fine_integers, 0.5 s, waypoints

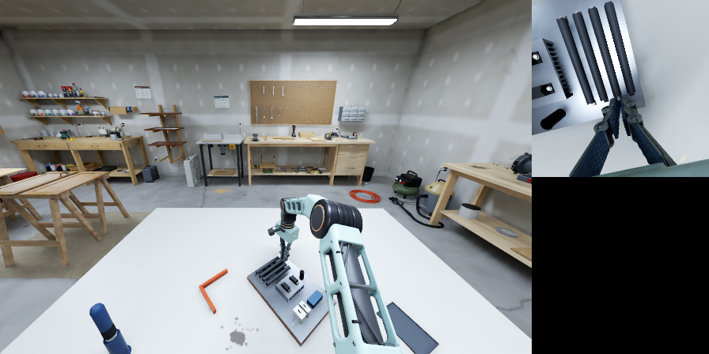R 665 46 44, -3 4 -100, 78 63 0, 6. Base. Camera 13 135 721, 93 0 -37, 0 -100 0
66481,4638,4352,-13322,-27949,-408,598,0,0,0

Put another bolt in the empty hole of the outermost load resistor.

66505,4630,4149,-13323,-27956,-409,437,-1,-6,0
